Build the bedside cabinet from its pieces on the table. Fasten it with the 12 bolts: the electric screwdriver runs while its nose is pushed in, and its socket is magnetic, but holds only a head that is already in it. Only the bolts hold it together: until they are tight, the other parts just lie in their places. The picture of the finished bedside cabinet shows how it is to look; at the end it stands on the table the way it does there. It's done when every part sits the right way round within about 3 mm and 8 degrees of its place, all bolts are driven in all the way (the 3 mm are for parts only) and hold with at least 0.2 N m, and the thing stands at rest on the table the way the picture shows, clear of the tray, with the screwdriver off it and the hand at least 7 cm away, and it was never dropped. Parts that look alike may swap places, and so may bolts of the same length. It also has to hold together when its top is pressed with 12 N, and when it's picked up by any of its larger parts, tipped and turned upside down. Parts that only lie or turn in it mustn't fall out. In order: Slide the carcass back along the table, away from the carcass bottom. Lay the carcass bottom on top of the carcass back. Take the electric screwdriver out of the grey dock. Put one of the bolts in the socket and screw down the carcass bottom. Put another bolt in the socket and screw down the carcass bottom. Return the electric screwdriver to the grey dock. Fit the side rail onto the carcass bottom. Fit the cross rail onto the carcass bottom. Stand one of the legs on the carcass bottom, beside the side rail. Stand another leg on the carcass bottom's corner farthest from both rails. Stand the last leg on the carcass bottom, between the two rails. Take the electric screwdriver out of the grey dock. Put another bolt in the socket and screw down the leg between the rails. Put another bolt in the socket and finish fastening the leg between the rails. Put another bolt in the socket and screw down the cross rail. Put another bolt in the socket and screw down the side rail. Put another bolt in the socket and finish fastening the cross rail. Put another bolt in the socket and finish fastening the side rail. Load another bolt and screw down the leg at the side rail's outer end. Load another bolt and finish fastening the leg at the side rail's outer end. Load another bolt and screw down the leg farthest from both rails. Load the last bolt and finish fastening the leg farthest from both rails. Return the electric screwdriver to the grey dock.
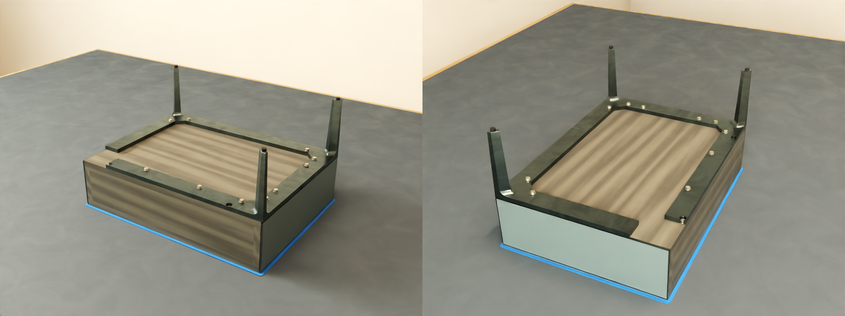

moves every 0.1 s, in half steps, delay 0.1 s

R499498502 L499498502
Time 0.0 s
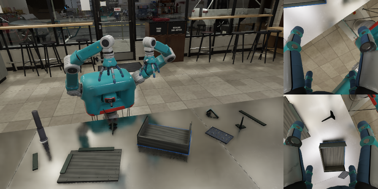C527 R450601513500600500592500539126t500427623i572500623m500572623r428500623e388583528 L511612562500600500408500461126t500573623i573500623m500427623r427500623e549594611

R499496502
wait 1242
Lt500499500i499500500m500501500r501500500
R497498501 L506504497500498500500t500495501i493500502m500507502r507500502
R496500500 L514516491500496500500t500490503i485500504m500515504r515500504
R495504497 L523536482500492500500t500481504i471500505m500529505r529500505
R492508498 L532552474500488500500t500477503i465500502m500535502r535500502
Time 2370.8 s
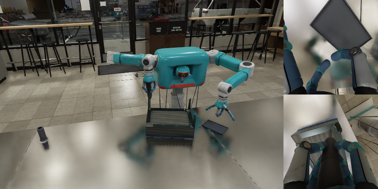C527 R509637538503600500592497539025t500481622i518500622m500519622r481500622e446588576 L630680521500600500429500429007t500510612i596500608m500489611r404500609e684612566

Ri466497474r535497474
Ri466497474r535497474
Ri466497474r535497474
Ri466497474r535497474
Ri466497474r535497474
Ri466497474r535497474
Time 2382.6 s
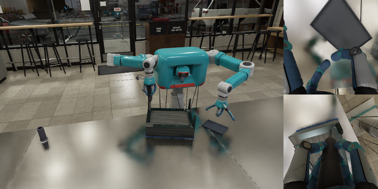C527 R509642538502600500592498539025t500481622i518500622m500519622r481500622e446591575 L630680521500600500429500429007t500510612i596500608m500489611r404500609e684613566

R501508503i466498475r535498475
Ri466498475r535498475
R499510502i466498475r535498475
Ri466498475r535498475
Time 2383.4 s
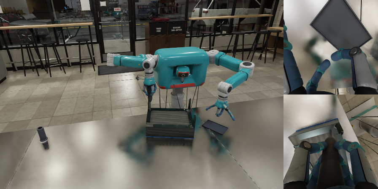C527 R509643538502600500592498539025t500481622i518500622m500519622r481500622e446591575 L630680521500600500429500429007t500510612i596500608m500489611r404500609e684613566

Ri466498475r535498475
Ri466498475r535498475
R501510503i466498475r535498475
Ri466498475r535498475
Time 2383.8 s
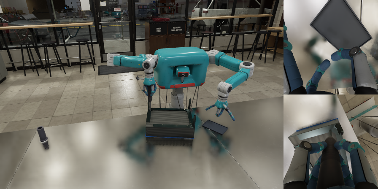C527 R509643538503600500592498539025t500481622i518500622m500519622r481500622e446591575 L630680521500600500429500429007t500510612i596500608m500489611r404500609e684613566

Ri466498475r535498475
Ri466497475r535498475
R499508502i466497475r535498475
Ri466497475r535498475
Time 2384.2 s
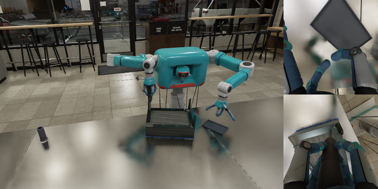C527 R509643538502600499592498539025t500481622i518500622m500519622r481500622e446591575 L630680521500600500429500429007t500510612i596500608m500489611r404500609e684613566

R499510502i466497475r535498475
Ri466497475r535498475
Ri466497475m501465475r535498475
Ri466497475m501465475r535498475
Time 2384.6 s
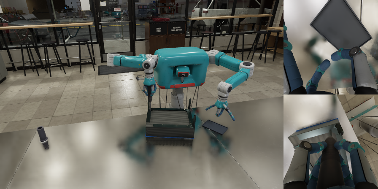C527 R509643538502600499592498539025t500481622i518500622m500519622r481500622e446591575 L630680521500600500429500429007t500510612i596500608m500489611r404500609e684613566

Ri466497475m501465475r535498475
Ri466497475r535498475
Ri466497475r535498475
Ri466497475r535498475
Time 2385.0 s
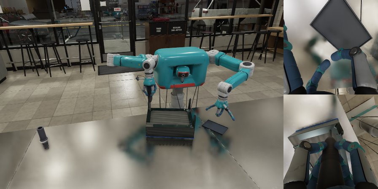C527 R509643538502600500592498539025t500481622i518500622m500519622r481500622e446591575 L630680521500600500429500429007t500510612i596500608m500489611r404500609e684613566

Ri466497475r535498475
R501510503i466497475r535498475
Ri466497475r535498475
Ri466497475m501465475r535498475
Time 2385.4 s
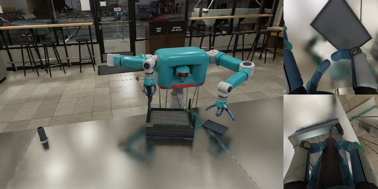C527 R509643538502600499592498539025t500481622i518500622m500519622r481500622e446591575 L630680521500600500429500429007t500510612i596500608m500489611r404500609e684613566

Ri466497475m501465475r535498475
Ri466497475m501465475r535498475
Ri466497475m501465475r535498475
Ri466497475m501465475r535498475
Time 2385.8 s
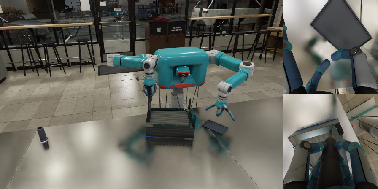C527 R509643538502600499592498539025t500481622i518500622m500519622r481500622e446591575 L630680521500600500429500429007t500510612i596500608m500489611r404500609e684613566

R499510502i466497475m501465475r535498475
Ri466497475m501465475r535498475
Ri466497475m501465475r535498475
Ri466497475m501465475r535498475
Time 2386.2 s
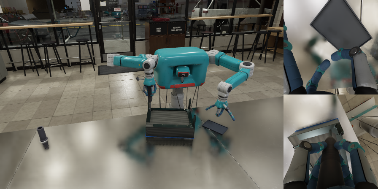C527 R509643538503600499592498539025t500481622i518500622m500519622r481500622e446591575 L630680521500600500429500429007t500510612i596500608m500489611r404500609e684613566

Ri466497475m501465475r535498475
Ri466497475m501465475r535498475
Ri466497475m501465475r535498475
Ri466497475m501465475r535498475
Ri466497475m501465475r535498475
Ri466497475m501465475r535498475
Ri466497475m501465475r535498475
Ri466497475m501465475r535498475
Ri466497475m501465475r535498475
Ri466497475m501465475r535498475
Ri466497475m501465475r535498475
Ri466497475m501465475r535498475
Ri466497475m501465475r535498475
Ri466497475m501465475r535498475
Ri466497475m501465475r535498475
Ri466497475m501465475r535498475
Ri466497475m501465475r535498475
Ri466497475m501465475r535498475
Ri466497475m501465475r535498475
Ri466497475m501465474r535498474
Ri466498475m501465474r535498474
Ri466498475m501465475r535498475
Ri466498475m501465475r535498475
Ri466498475m501465474r535498474
Ri466498475m501465474r535498474
Ri466498475m501465474r535498474
Ri466498475m501465474r535498474
Ri466498475m501465474r535498474
Ri466498475m501465474r535498474
Ri466498475m501465474r535498474
Ri466498475m501465474r535498474
Ri466498475m501465474r535498474
Ri466498475m501465474r535498474
Ri466498475m501465474r535498474
Ri466498475m501465474r535498474
Ri466498475m501465474r535498474
Ri466498475m501465474r535498474
Ri466498475m501465474r535498474
Ri466498475m501465474r535498474
Ri466498475m501465474r535498474
Ri466498475m501465474r535498474
Ri466498475m501465474r535498474
Ri466498475m501465474r535498474
Ri466498475m501465474r535498474
Ri466498475m501465474r535498474
Ri466498475m501465474r535498474
Ri466498475m501465474r535498474
Ri466498475r535498474
Ri466498475r535498474
Ri466498475r535498474 L500500500
Ri466498475r535498474 L500506500
Ri466498475r535498474 L499516502t500501500m500499500
Ri466498475r535498474 L500534500
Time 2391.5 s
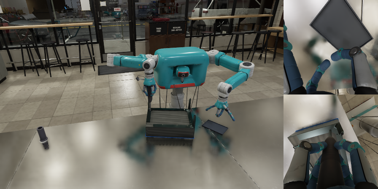C527 R509643538503600499592498539025t500481622i518500622m500519622r481500622e446591575 L630682521500600500429500429007t500510612i596500608m500489611r404500609e684614566

Ri466498475r535498474 L501550498t500502500
Ri466498475r535498474 L501552498
Ri466498475r535498474 L501546498
Ri466498475m501465475r535498474 L500532500
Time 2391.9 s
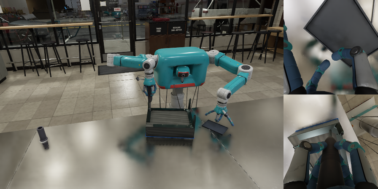C527 R509643538503600499592498539025t500481622i518500622m500519622r481500622e446591575 L630693520500600500429500429010t500512612i596500608m500489611r404500609e682620566

Ri466498475r535498474 L500520500
Ri466498475r535498474
Ri466498475m501465474r535498474 L499500502
Ri466498475m501465474r535498474
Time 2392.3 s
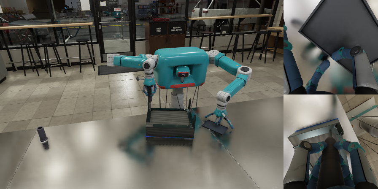C527 R509643538503600499592498539025t500481622i518500622m500519622r481500622e446591575 L630696520500600500429500429010t500512612i596500608m500489611r404500609e682622566

Ri466498475r535498474
Ri466498475m501465475r535498474
Ri466498475m501465475r535498474 L498496499
Ri466498475r535498474
Ri466498475m501465474r535498474
Ri466498475r535498474 L500498500
Ri466498475m501465475r535498474 L500500500
Ri466498475m501465475r535498474
Ri466498475m501465475r535498474 L498502499
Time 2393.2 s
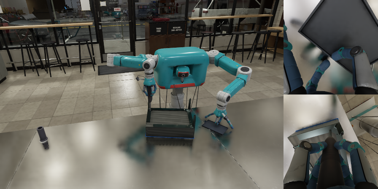C527 R509643538503600499592498539025t500481622i518500622m500519622r481500622e446591575 L630696520500600500429500429010t500512612i596500608m500489611r404500609e682622566

Ri466498475r535498474 L498502499
Ri466498475r535498474 L499502502
Ri466498475r535498474 L499502502
Ri466498475r535498474 L500502500
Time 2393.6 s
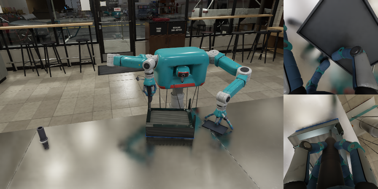C527 R509643538503600499592498539025t500481622i518500622m500519622r481500622e446591575 L630697520500600500429500429010t500512611i596500608m500489611r404500609e681622566

Ri466498475r535498474 L500504500
Rt500525484i466498475r535498474 L502504501
Ri466498475r535498474 L500498500
Ri466498475r535498474 L502498501
Ri466498475r535498474
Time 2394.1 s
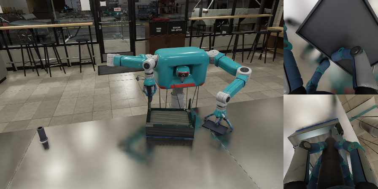C527 R509643538503600499592498539025t500481622i518500622m500519622r481500622e446591575 L630697520500600500429500429009t500511611i596500608m500489611r404500609e681623566

Ri466498475m501465474r535498474
Ri466498475m501465474r535498474
Ri466498475m501465474r535498474 L500498500t500501502
Ri466498475m501465474r535498474
Ri466498475m501465474r535498474
Ri466498475m501465474r535498474 Lt500502502
Ri466498475m501465474r535498474
Ri466498475m501465474r535498474
Ri466498475m501465474r535498474
Ri466498475m501465474r535498474
Ri466498475m501465474r535498474
Ri466498475m501465474r535498474 L502500501
Ri466498475m501465474r535498474 L503502504
Ri466498475m501465474r535498474 L504502505501500498500
Ri466498475m501465474r535498474 L506504505
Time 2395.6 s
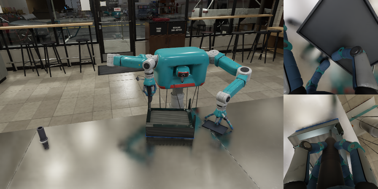C527 R509643538503600499592498539025t500481622i518500622m500519622r481500622e446591575 L630697521500600500429500429010t500512611i596500608m500489611r404500609e682622567

Ri466498475m501465474r535498474 L510504507t500502501
Ri466498475m501465474r535498474 L512502511
Ri466498475m501465474r535498474 L515502515
Ri466498475m501465474r535498474 L519502519t500499501
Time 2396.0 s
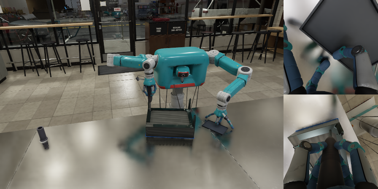C527 R509644538503600499592498539025t500481622i518500622m500520622r481500622e446591575 L632697522500600499429499429015t500517613i596500608m500489611r404500609e684622568

Ri466498475m501465475r535498474 L524504524t500496500
Ri466498475m501465475r535498474 L528506528t500492498
Ri466498475m501465475r535498474 L531510532t500489496
Ri466498475m501465474r535498474 L527508530t500490496
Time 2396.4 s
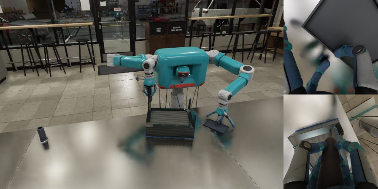C527 R509644538503600499592498539025t500481622i518500622m500520622r481500622e446591575 L635697526500600499429499429015t500517614i596500608m500489611r404500609e688621569

Ri466498475m501465474r535498474 L526508527t500491496
Ri466498475m501465474r535498474 L527508525t500492496
Ri466498475m501465475r535498474 L527506525t500493497
Ri466498475m501465475r535498474 L525504526
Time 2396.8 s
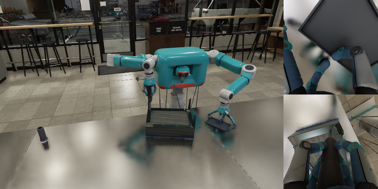C527 R509644538503600499592498539025t500481622i518500622m500520622r481500622e446591575 L640697530500600499429499430010t500511611i596500608m500489611r404500609e693621573

Ri466498475m501465474r535498474 L522502523t500495498
Ri466498475m501465474r535498474 L519502519
Ri466498475m501465474r535498474 L519502516t500497498
Ri466498475m501465475r535498474 L515502515
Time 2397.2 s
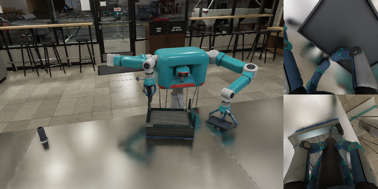C527 R509644538503600499592498539025t500481622i518500622m500520622r481500622e446591575 L644697534500600500429500429008t500510611i596500608m500489611r404500609e698620576

Ri466498475m501465475r535498474 L512502511
Ri466498475m501465474r535498474 L509502509t500498499
Ri466498475m501465474r535498474
Ri466498475m501465475r535498474 L507504508
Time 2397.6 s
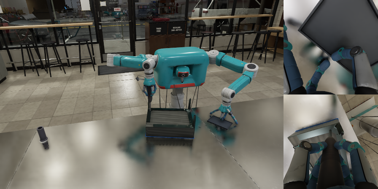C527 R509644538503600500592498539025t500481622i518500622m500520622r481500622e446591575 L644697535500600499429500430010t500511611i596500608m500489611r404500609e699620577

Ri466498475m501465475r535498474
Ri466498475m501465474r535498474
Ri466498475m501465474r535498474
Ri466498475m501465475r535498474
Ri466498475m501465475r535498474
Ri466498475m501465475r535498474
Ri466498475m501465474r535498474
Ri466498475m501465474r535498474 L505502507
Ri466498475m501465475r535498474 L504498505504498497500
Ri466498475m501465475r535498474 L503484504
Ri466498475m501465474r535498474 L501460503
Ri466498475m501465474r535498474 L490444493
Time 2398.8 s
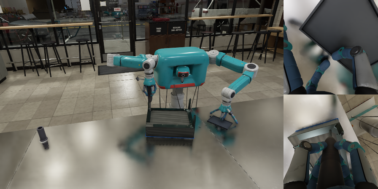C527 R509644538503600500592498539025t500481622i518500622m500520622r481500622e446591575 L645696535501600501430501429011t500512612i596500608m500489611r404500609e698619576

Ri466498475m501465474r535498474 L469444473t500501500
Ri466498475m501465475r535498474 L457452462t500503501
Ri466498475m501465475r535498474 L458456460
Ri466498475m501465474r535498474 L465462468t500502501
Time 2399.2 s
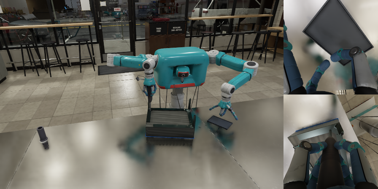C527 R509644538503600499592498539025t500481622i518500622m500520622r481500622e446591575 L639685530501600501430502429008t500510610i596500608m500489611r404500609e694614573

Ri466498475m501465474r535498474 L477474479
Ri466498475m501465474r535498474 L488486489
Ri466498475m501465475r535498474
Ri466498475m501465475r535498474
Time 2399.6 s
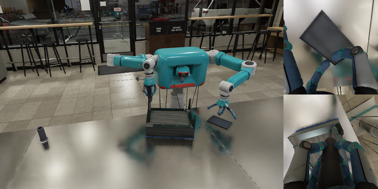C527 R509644538503600499592498539025t500481622i518500622m500519622r481500622e446591575 L634680525501600501430502429010t500512611i596500608m500489611r404500609e689612569

Ri466498475m501465475r535498474
Ri466498475m501465474r535498474
Ri466498475m501465474r535498474
Ri466498475m501465475r535498474
Ri466498475m501465475r535498474
Ri466498475m501465475r535498474
Ri466498475m501465474r535498474
Ri466498475m501465474r535498474
Ri466498475m501465475r535498474
Ri466498475m501465475r535498474
Ri466498475m501465475r535498474
Ri466498475m501465474r535498474
Ri466498475m501465474r535498474
Ri466498475m501465475r535498474
Ri466498475m501465475r535498474
Ri466498475m501465475r535498474
Ri466498475m501465474r535498474
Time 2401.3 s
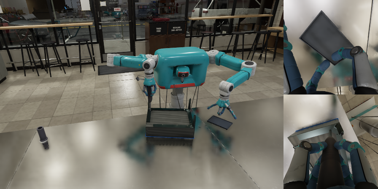C527 R509644538503600499592498539025t500481622i518500622m500520622r481500622e446591575 L634680525501600501430501429010t500512611i596500608m500489611r404500609e689612569

Ri466498475m501465474r535498474
Ri466498475m501465475r535498474
Ri466498475m501465475r535498474
Ri466498475m501465475r535498474
Ri466498475m501465475r535498474
Ri466498475m501465475r535498474
Ri466498475m501465475r535498474
Ri466498475m501465475r535498474
Ri466498475m501465475r535498474
Ri466498475m501465475r535498474
Ri466498475m501465475r535498474
Ri466498475m501465475r535498474
Ri466498475m501465475r535498474
Ri466498475m501465475r535498474
Ri466498475m501465475r535498474
Ri466498475m501465475r535498474
Ri466498475m501465475r535498474
Ri466498475m501465475r535498474
Ri466498475m501465475r535498474
Ri466498475m501465475r535498474
Ri466498475m501465475r535498474
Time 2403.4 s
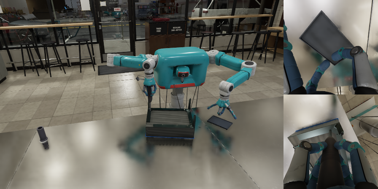C527 R509644538503600499592498539025t500481622i518500622m500520622r481500622e446591575 L634680525501600501430501429010t500512611i596500608m500489611r404500609e689612569

Ri466498475m501465475r535498474
Ri466498475m501465475r535498474
Rt500525485i466498475m501465475r535498474
Ri466498475m501465475r535498474
Ri466498475m501465474r535498474
Ri466498475m501465474r535498474
Ri466498475m501465474r535498474
Ri466498475m501465474r535498474
Ri466498475m501465474r535498474
Ri466498475m501465474r535498474
Ri466498475m501465474r535498474
Ri466498475m501465474r535498474
Ri466498475m501465474r535498474
Ri466498475m501465474r535498474
Ri466498475m501465474r535498474
Ri466498475m501465474r535498474
Ri466498475m501465474r535498474
Ri466498475m501465474r535498474
Ri466498475m501465474r535498474
Ri466498475m501465474r535498474
Ri466498475m501465474r535498474
Ri466498475m501465474r535498474
Ri466498475m501465474r535498474
Ri466498475m501465474r535498474
Ri466498475m501465474r535498474
Ri466498475m501465474r535498474
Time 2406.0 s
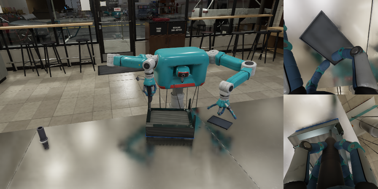C527 R509644538503600499592498539025t500481622i518500622m500520622r481500622e446591575 L634680525501600501430501429010t500512611i596500608m500489611r404500609e689612569

Ri466498475m501465474r535498474
Ri466498475m501465474r535498474
Ri466498475m501465474r535498474
Ri466498476m501465475r535498474
Ri466498476m501465475r535498474 Lt500501501
Ri466498475m501465474r535498474 Lt500509507i496500504m500491507r503500503
Ri466498475m501465474r535498474 Lt500527514i489500509m500471514r511500508
Ri466498475m501465474r535498474 Lt500548513i481500513m500451513r519500512
Ri466498476m501465475r535498474 Lt500549505i480500512m500449505r520500512
Ri466498476m501465475r535498474 Li485500508
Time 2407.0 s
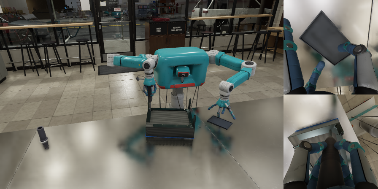C527 R509644538503600499592498539025t500481622i518500622m500520622r481500622e446591575 L634680525501600501430501429078t500546627i584500618m500455627r417500617e689612569

Ri466498475m501465474r535498474 Lt500518496m500480496
Ri466498475m501465474r535498474
Ri466498475m501465474r535498474
Ri466498476m501465475r535498474 Lt500501500
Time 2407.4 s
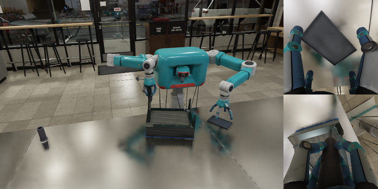C527 R509644538503600499592498539025t500481622i518500622m500520622r481500622e446591575 L634680525501600501430501429126t500572623i573500623m500429623r427500623e689612569

Ri466498476m501465475r535498474
Ri466498475m501465474r535498474
Ri466498475m501465474r535498474
Ri466498476m501465475r535498474 Lt500494500i495500500m500506500r505500500
Ri466498476m501465475r535498474 Lt500488500i488500500m500513500r512500500
Ri466498476m501465475r535498474 Lt500488500r512500500
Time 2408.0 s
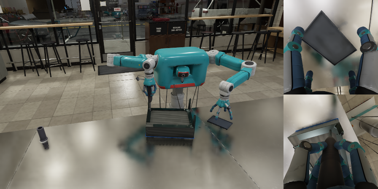C527 R509644538503600499592498539025t500481622i518500622m500520622r481500622e446591575 L634680525501600501430501429120t500567623i567500624m500433623r432500624e689612569

Ri466498475m501465474r535498474 Lt500490500i490500500m500511500r511500500
Ri466498475m501465474r535498474 Lt500494500i490500500m500511500r511500500
Ri466498476m501465475r535498474 Lt500495500i490500500m500512500r511500500
Ri466498476m501465475r535498474 Lt500496500i490500500m500512500r511500500
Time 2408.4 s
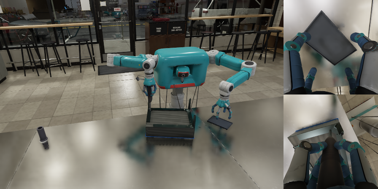C527 R509644538503600499592498539025t500481622i518500622m500520622r481500622e446591575 L634680525501600501430501429096t500556624i555500624m500447623r446500624e689612569

Ri466498476m501465475r535498474 Lt500494500i490500500m500512500r511500500
Ri466498475m501465474r535498474 Lt500493500i490500500m500512500r511500500
Ri466498475m501465474r535498474 Lt500492500i489500500m500512500r512500500
Ri466498476m501465475r535498474 Lt500491500i489500500m500512500r512500500
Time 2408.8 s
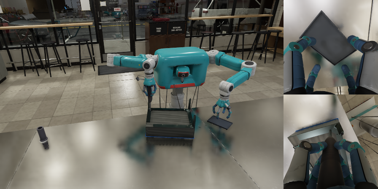C527 R509644538503600499592498539025t500481622i518500622m500520622r481500622e446591575 L634680525501600501430501429074t500549624i543500624m500461623r459500624e689612569

Ri466498476m501465475r535498474 Lt500491500i488500500m500512500r512500500
Ri466498476m501465475r535498474 Lt500490500i487500500m500512500r513500500
Ri466498475m501465474r535498474 Lt500488500i487500500m500513500r513500500
Ri466498475m501465474r535498474 Lt500487500i486500500m500513500r513500500
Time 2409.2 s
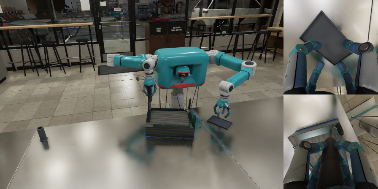C527 R509644538503600499592498539025t500481622i518500622m500520622r481500622e446591575 L634680525501600501430501429049t500537624i529500624m500474624r473500624e689612569

Ri466498476m501465475r535498474 Lt500487499i486500499m500513499r514500499
Ri466498476m501465475r535498474 Lt500487499i486500499m500506499r510500499
Ri466498476m501465475r535498474 Lt500487499i493500499m500506499
Ri466498476m501465475r535498474 Lt500488500i494500500m500504500r504500500
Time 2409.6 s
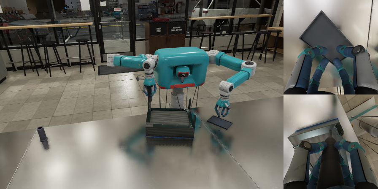C527 R509644538503600499592498539025t500481622i518500622m500520622r481500622e446591575 L634680525501600501430501429022t500521623i515500623m500485623r485500623e689612569

Ri466498475m501465474r535498474 Lt500499500i496500499m500504499r504500499
Ri466498475m501465474r535498474 Lt500497497i488500495m500511495r512500495
Ri466498476m501465475r535498474 Lt500492495i482500491m500517491r517500491
Ri466498476m501465475r535498474 Lt500488494i482500489m500518489r518500489
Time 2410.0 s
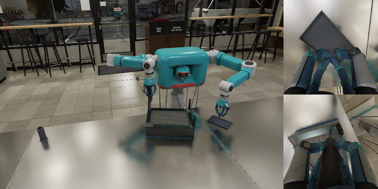C527 R509644538503600499592498539025t500481622i518500622m500520622r481500622e446591575 L634680525501600501430501429011t500515621i508500621m500492621r492500621e689612569

Ri466498476m501465475r535498474 Li486500491m500515491r514500491
Ri466498476m501465475r535498474 Lr513500492
Ri466498476m501465475r535498474 Lt500496498
Ri466498476m501465475r535498474
Ri466498476m501465475r535498474
Ri466498476m501465475r535498474
Ri466498476m501465475r535498474
Ri466498476m501465475r535498474
Ri466498476m501465475r535498474
Ri466498476m501465475r535498474
Ri466498476m501465475r535498474
Ri466498476m501465475r535498474
Ri466498476m501465475r535498474
Ri466498476m501465475r535498474
Ri466498476m501465475r535498474
Ri466498476m501465475r535498474
Ri466498476m501465475r535498474
Ri466498476m501465475r535498474
Ri466498476m501465475r535498474
Ri466498476m501465475r535498474
Ri466498476m501465475r535498474
Ri466498476m501465475r535498474
Ri466498476m501465475r535498474
Ri466498476m501465475r535498474
Ri466498476m501465475r535498474
Ri466498476m501465475r535498474
Ri466498476m501465475r535498474
Ri466498476m501465475r535498474
Ri466498476m501465475r535498474
Ri466498476m501465475r535498474
Ri466498476m501465475r535498474
Ri466498476m501465475r535498474
Ri466498476m501465475r535498474
Ri466498476m501465475r535498474
Ri466498476m501465475r535498474
Ri466498476m501465475r535498474
Ri466498476m501465475r535498474
Ri466498476m501465475r535498474
Ri466498476m501465475r535498474
Ri466498476m501465475r535498474
Ri466498476m501465475r535498474 L496496500502496501500
Ri466498476m501465475r535498474 L488496496503490504500
